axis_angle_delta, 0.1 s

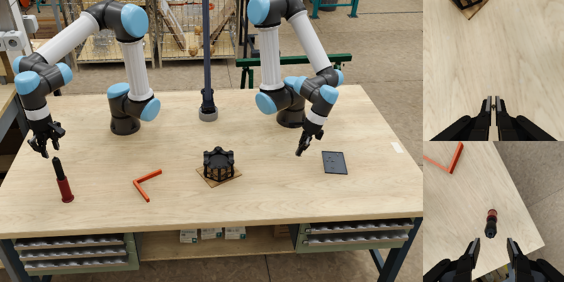R 554 -602 264, 0 1 -100, 86 -50 -1, 46. L 413 371 87, 12 -33 -93, -95 22 -20, 6. Camera 1720 -78 1168, -79 4 -61, 6 100 -1

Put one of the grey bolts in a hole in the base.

right position: 0.0 0.0 0.0
left position: -0.3 -5.1 1.2; rotation: -0.88 -0.06 0.47 8.6; gripper: 0.6
